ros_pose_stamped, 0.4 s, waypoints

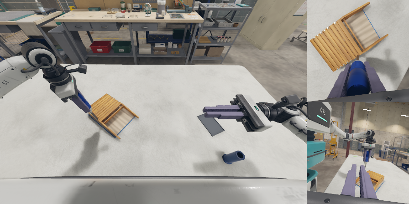R 339 -192 304, 0 100 0, 100 0 0, 10. L 437 332 200, 0 0 -100, -87 -49 0, 37. Base. Head 0 52. Camera 145 0 610, 62 0 -79, 0 -100 0
right_pose: {position: {x: 0.3395, y: -0.1923, z: 0.3042}, orientation: {x: -0.502, y: -0.500, z: -0.499, w: 0.500}}
right_gripper: {position: 0.0098}
left_pose: {position: {x: 0.4368, y: 0.3320, z: 0.1998}, orientation: {x: -0.864, y: 0.503, z: -0.002, w: 0.001}}
left_gripper: {position: 0.0366}
base: {forward: 0.0000, left: 0.0000, turn_left: 0.000}
head: {pan: 0.001, tilt: 0.907}

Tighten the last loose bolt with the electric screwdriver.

right_pose: {position: {x: 0.3393, y: -0.1924, z: 0.3043}, orientation: {x: -0.503, y: -0.499, z: -0.499, w: 0.499}}
right_gripper: {position: 0.0099}
left_pose: {position: {x: 0.4416, y: 0.3320, z: 0.2008}, orientation: {x: -0.864, y: 0.503, z: -0.002, w: 0.001}}
left_gripper: {position: 0.0001}
base: {forward: -0.0001, left: 0.0000, turn_left: 0.000}
head: {pan: 0.003, tilt: 0.909}
